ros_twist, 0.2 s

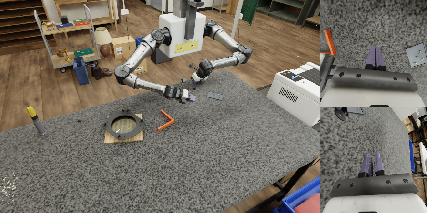R 478 -185 128, 23 86 -46, 67 21 71, 10. L 377 -109 152, -32 -19 -93, -4 98 -19, 1. Base. Camera 1309 -844 942, -68 34 -65, 45 89 0

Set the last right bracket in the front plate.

right_twist: {linear: {x: -0.083, y: 0.021, z: 0.007}, angular: {x: 0.33, y: -0.38, z: 0.47}}
right_gripper: {position: 0.010}
left_twist: {linear: {x: 0.000, y: 0.000, z: 0.000}, angular: {x: 0.00, y: 0.00, z: 0.00}}
left_gripper: {position: 0.005}
cmd_vel: {linear: {x: 0.000, y: 0.000}, angular: {z: 0.00}}
